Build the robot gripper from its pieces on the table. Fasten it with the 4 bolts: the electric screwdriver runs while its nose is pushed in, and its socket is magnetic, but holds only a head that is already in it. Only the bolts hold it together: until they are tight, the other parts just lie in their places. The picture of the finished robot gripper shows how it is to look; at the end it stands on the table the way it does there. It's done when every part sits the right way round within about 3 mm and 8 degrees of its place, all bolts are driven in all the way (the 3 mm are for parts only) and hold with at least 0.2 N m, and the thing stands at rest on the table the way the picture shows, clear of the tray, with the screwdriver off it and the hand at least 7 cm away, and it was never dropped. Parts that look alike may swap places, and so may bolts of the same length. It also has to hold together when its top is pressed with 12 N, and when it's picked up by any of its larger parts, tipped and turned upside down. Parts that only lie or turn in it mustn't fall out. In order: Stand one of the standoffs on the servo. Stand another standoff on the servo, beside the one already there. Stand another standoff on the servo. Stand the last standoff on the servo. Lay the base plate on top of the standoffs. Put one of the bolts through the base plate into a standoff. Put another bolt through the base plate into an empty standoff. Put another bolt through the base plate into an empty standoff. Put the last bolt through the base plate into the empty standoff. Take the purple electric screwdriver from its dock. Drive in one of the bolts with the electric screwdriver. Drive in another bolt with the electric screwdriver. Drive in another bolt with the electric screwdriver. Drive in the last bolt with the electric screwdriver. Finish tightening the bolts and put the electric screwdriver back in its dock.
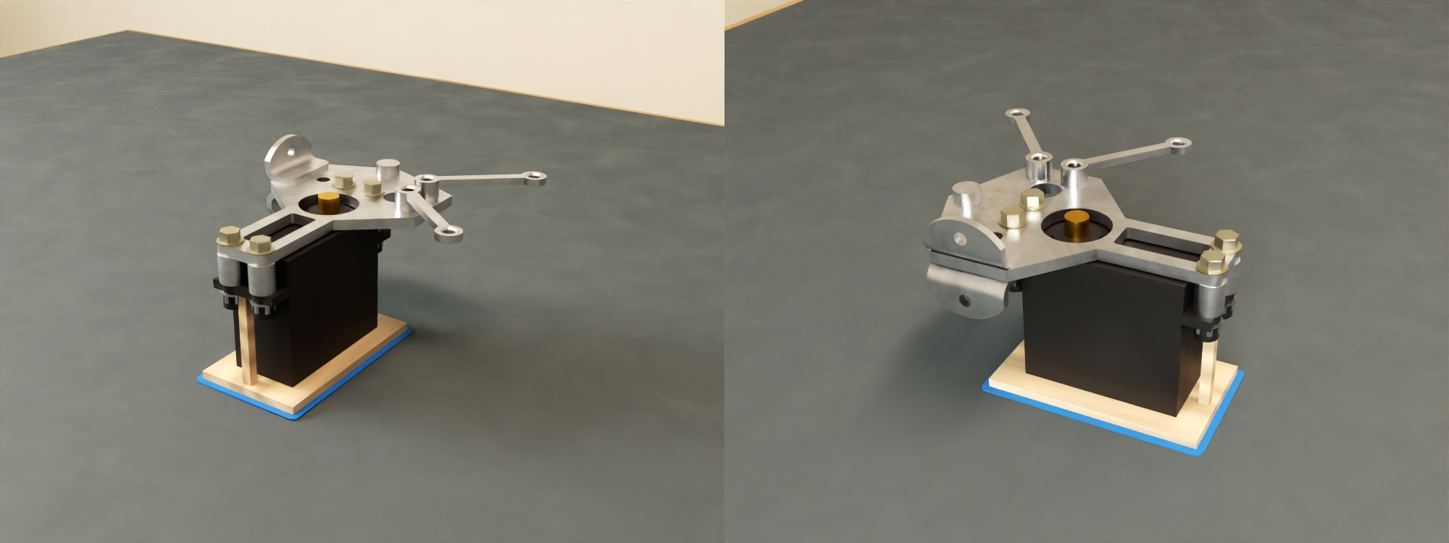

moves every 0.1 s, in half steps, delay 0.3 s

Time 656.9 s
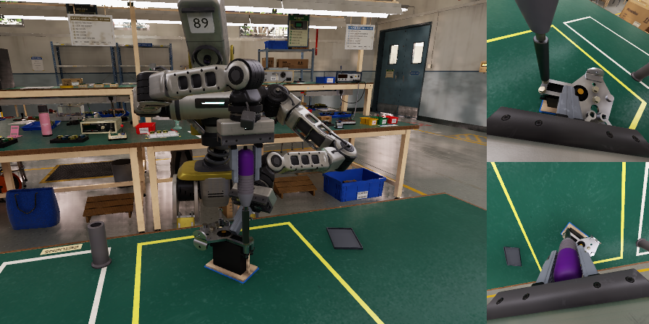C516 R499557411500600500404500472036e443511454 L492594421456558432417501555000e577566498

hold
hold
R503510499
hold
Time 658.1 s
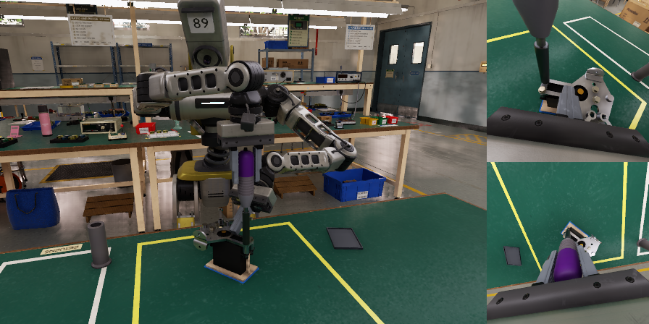C516 R500558412500600500404500472036e443511454 L492594421455558432417501555000e577566498

hold
R499506497
R499508497
hold
R499508497
R499510497
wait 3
R499510497
hold
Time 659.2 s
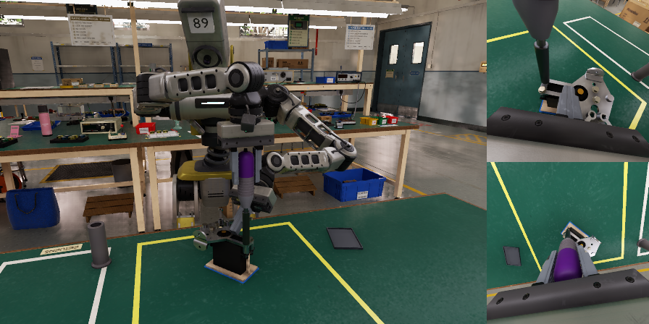C516 R500558412500600500404500471036e443512454 L492594421455558432417501555000e577566498

hold
hold
hold
hold
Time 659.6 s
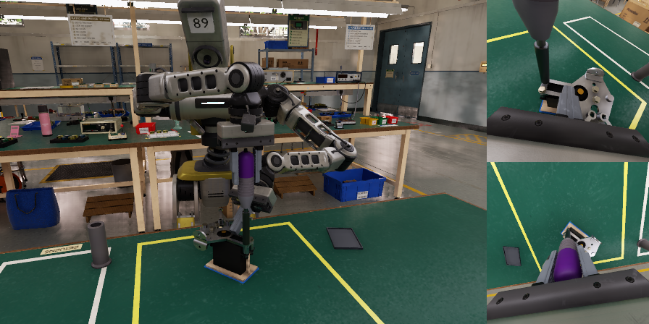C516 R500558412500600500404500472036e443512454 L492594421455558432417501555000e577566498

hold
hold
R499506497
R500498496
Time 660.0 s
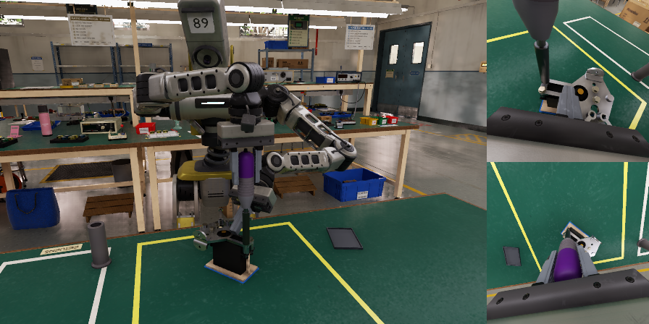C516 R500558412500600500404500472036e443512454 L492594421455558432417501555000e577566498

R500490496
R499488497
R502482501
R508484507
R513492513
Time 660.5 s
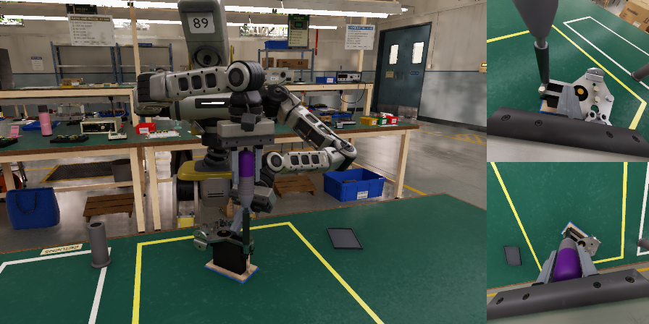C516 R500557411500600501404500472036e443511455 L492594421455558432417501555000e577566498

R515500518
R510502518
R506504510
R502504501
